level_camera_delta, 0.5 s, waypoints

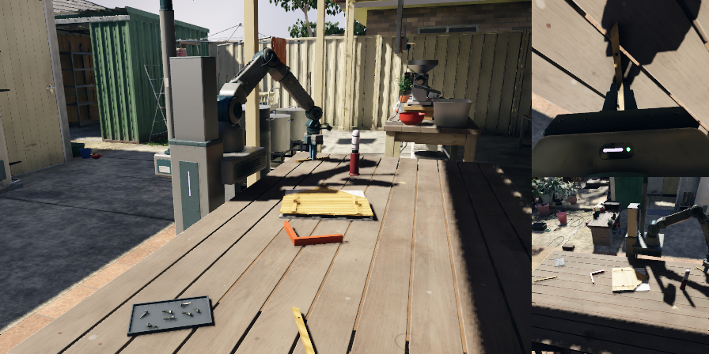R 234 435 2033, 0 100 1, 43 0 -90, 10. Base. Camera 451, 0 25 97, 100 1 0

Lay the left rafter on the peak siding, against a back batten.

R500490500500500500490 B500500500
